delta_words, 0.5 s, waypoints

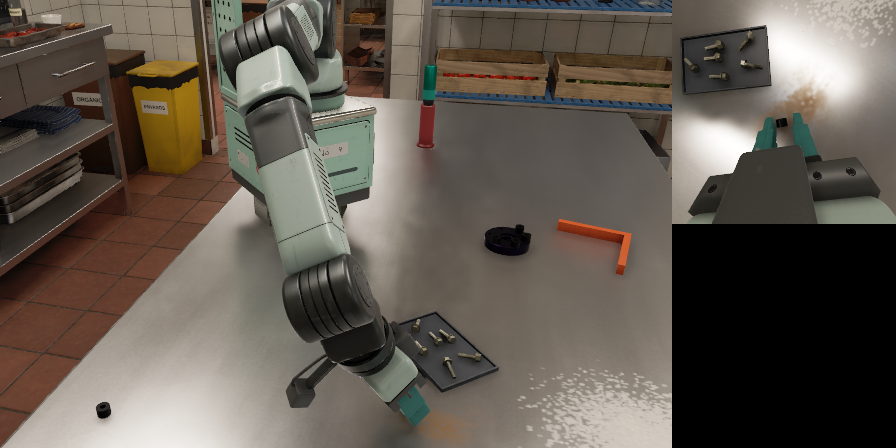R 87 530 549, 42 87 26, 53 0 -85, 26. Camera 1318, 0 46 89, 100 0 0

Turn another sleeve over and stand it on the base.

R down 1 tipaway 3 tipright 4
